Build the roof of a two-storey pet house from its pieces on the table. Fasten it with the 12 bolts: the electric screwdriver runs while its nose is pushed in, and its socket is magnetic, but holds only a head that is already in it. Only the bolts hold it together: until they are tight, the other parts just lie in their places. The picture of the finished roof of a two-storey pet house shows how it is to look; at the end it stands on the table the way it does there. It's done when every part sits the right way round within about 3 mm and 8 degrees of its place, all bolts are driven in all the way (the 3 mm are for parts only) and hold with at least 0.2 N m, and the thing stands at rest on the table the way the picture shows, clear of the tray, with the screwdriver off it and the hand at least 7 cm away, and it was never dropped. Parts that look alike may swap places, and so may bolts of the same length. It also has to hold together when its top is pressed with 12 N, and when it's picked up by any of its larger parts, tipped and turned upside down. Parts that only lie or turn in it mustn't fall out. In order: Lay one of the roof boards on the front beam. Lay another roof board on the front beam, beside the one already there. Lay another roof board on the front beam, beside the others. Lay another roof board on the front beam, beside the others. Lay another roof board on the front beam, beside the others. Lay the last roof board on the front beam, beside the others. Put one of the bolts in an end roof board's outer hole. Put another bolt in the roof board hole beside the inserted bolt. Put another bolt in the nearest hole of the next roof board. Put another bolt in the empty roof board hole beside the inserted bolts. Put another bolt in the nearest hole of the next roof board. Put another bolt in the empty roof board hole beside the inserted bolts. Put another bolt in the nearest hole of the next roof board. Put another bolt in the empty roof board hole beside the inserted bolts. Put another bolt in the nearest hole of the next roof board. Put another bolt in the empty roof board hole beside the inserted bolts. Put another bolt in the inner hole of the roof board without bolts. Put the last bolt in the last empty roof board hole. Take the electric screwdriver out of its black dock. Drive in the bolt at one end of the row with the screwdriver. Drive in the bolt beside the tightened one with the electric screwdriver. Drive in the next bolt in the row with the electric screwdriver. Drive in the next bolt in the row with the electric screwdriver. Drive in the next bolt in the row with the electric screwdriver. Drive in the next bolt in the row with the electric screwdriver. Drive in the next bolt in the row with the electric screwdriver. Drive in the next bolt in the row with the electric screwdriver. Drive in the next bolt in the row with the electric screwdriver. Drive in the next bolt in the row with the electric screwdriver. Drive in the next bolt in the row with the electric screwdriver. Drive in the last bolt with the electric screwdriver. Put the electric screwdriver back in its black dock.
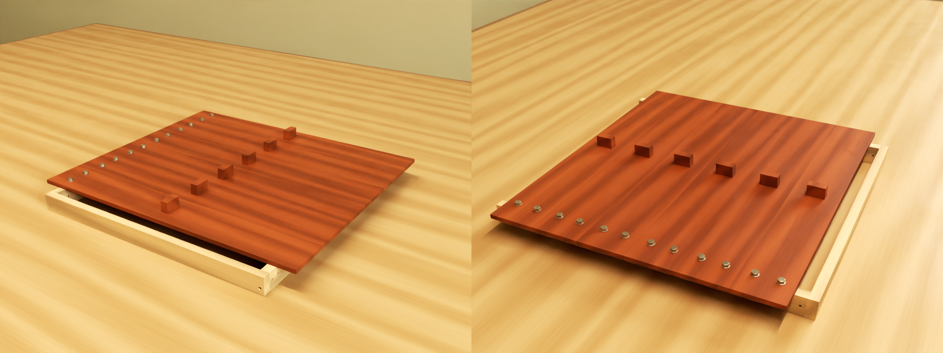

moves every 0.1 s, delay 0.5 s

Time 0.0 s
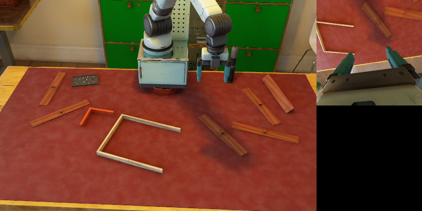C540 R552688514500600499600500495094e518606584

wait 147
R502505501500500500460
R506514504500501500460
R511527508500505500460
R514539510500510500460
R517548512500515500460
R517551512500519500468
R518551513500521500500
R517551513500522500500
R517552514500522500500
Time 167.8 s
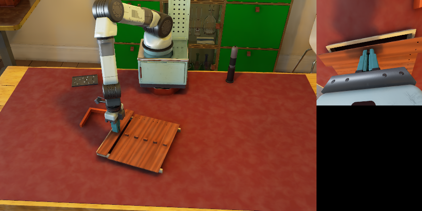C540 R449768526500600500535500594007e448638566

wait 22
R500502500
R501505500
R501507501500499500500
R501507500
R501506500
R502503499
R502502499
hold
R501501500
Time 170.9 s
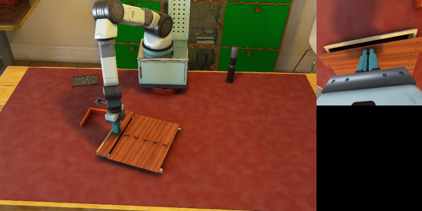C540 R449770526500600500534500594007e448640565

R500501500
R500502500
R500503500
R500502500
hold
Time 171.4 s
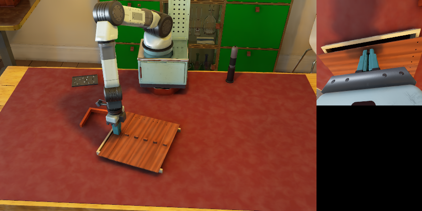C540 R450772526500600500534500594007e449641564

hold
hold
hold
hold
hold
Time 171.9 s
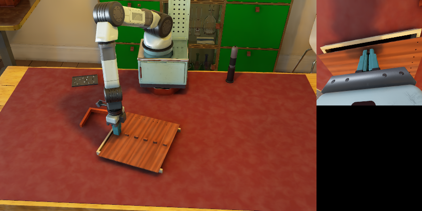C540 R450772526500600500534500594007e449642563

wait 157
R500501500500500500514
R500501500500500500513
hold
R499501500
R499498501500500500506
R499489501
R497481504500502500500
R492479515500507500500
R487482527500514500500
R483488533500523501500
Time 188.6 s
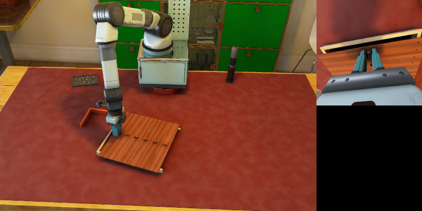C540 R450773526500600500534500594020e449642563

R484494532501530501500
R485497529501533501500
R487499526501534501500
R488500524502535501500
R489501522502534501500
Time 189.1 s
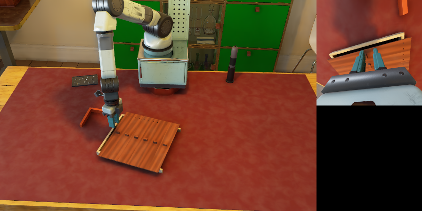C540 R446764534499600500548500588026e448634570

R489500523501534500500
R488499523501533500500
R487499523502533500500
R488501523502534500500
R489501523502534500500
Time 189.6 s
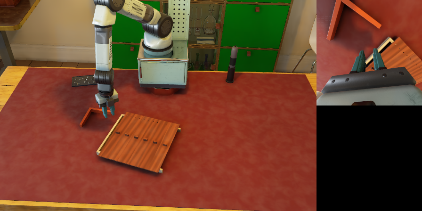C540 R438763548498600503590500544026e449628574

R489501523501534500500
R490501522501533499500
R490501522501534499500
R489500522502534499500
R488500522501534499500
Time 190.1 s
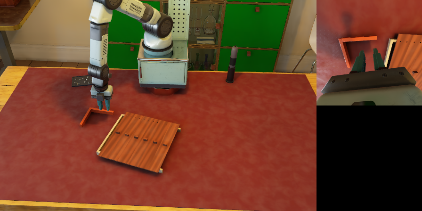C540 R432763559501600505599500489026e447627577

R488500521501534499500
R488500522501534499500
R488500522501534499500
R489500521500533499500
R490500521500533498500
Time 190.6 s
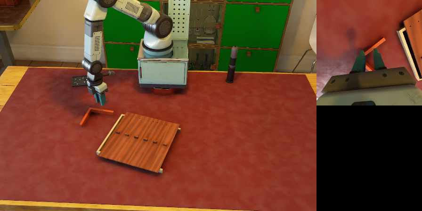C540 R426763571506600506574500432026e442627583

R489500522500534498500
R488500522500534499500
R489500522500533499500
R488500522500534499500e490500525
R488501521499533499500
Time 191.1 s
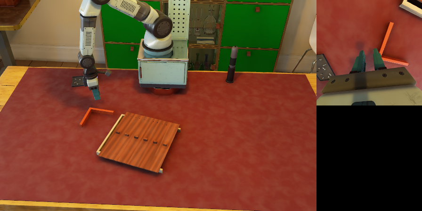C540 R419763583511599501514500401026e436627592

R487501521499533499500
R487500521499534499500
R487500520499533499500
R487500521499533499500
R487500521499534499500
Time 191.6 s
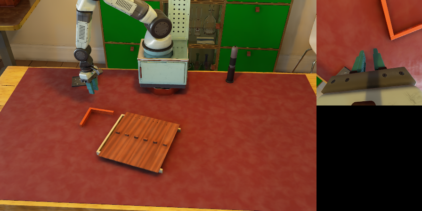C540 R413763594512599494458500409026e430627603

R487500521499534500500
R487500521499534500500
R487500522498534500500
R486501524498534500500
R486502525499533500500
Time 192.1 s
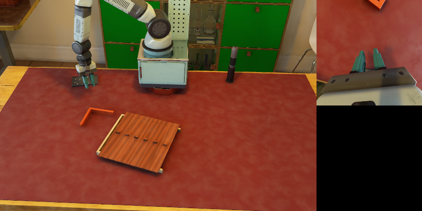C540 R406764607507599485410500457026e426628615

R483504530499533501500
R481507533499529501500
R483512529499520500500
R487515522500512500500
R492516513500506501500
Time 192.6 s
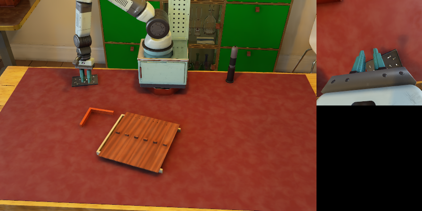C540 R398764619497598481402500519026e425628627

R497513506500502501500
hold
hold
hold
hold
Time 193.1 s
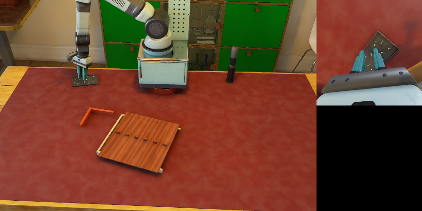C540 R390770633489598483417500556026e422633637

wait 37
R499501500500500500484
R499502500500501500500
R500503499500502500500
R501505498500504500500
R501507498500504500500
R500508499500504500500
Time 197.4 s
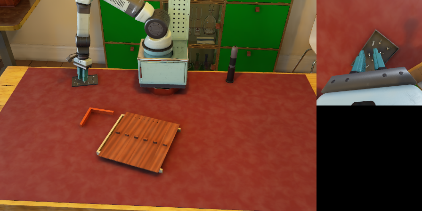C540 R390772634488598483417500556026e420636641

R500507499500503500500
R500506499
R500505500
R500504501
hold
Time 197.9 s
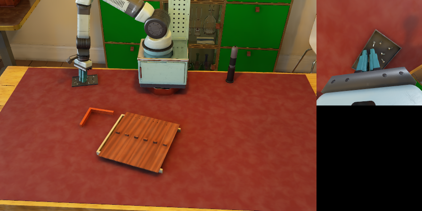C540 R390775633487598484420500561010e420638643

hold
R500501500500500500490
hold
hold
hold
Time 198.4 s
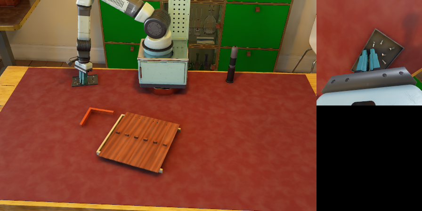C540 R390777633487598484422500562010e419641648

hold
hold
hold
hold
hold
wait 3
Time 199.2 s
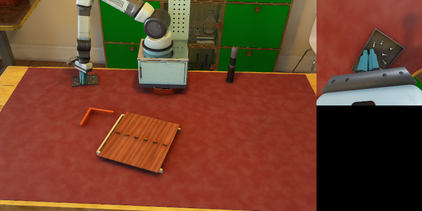C540 R390777633487598484422500562006e419641647

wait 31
R500494499
R499486496500499500500
R500481484500494500500
R502481470501488500500
R504485460501480500500
R506489453500472500500
R510494450500467499500
R513496450500466500500
R516497452500467500500
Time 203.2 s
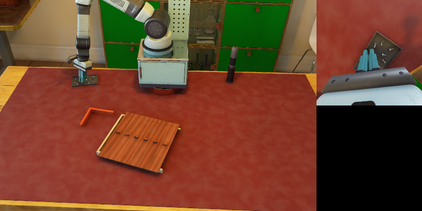C540 R390772630487598483419500559006e420637640

R520497452499467500500
R524498454498467499500
R529498457497467499500
R532498461491469496500
R533497465484473491500
